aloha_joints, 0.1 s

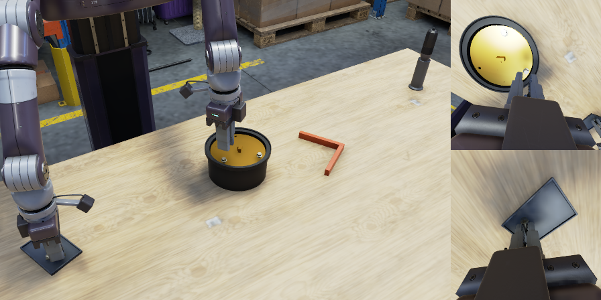R joints 22 99 2 42 0 37 80, 522 -372 781, -1 0 -100, -98 21 1, 9. L joints -17 75 -1 79 -3 28 54, 511 54 895, 0 3 -100, 55 -83 -2, 14. Torso joints 870. Base. Camera 1209 -379 1517, -67 41 -62, 53 85 0
[-0.301, 1.306, -0.015, 1.377, -0.054, 0.483, 0.937, 0.15, 0.385, 1.732, 0.036, 0.729, 0.008, 0.641, 1.395, 0.10, 0.870, 0.000, 0.000, 0.000]

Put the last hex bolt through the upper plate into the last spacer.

[-0.301, 1.306, -0.015, 1.377, -0.054, 0.483, 0.937, 0.15, 0.385, 1.753, 0.028, 0.709, 0.008, 0.645, 1.395, 0.10, 0.870, 0.000, 0.000, 0.000]
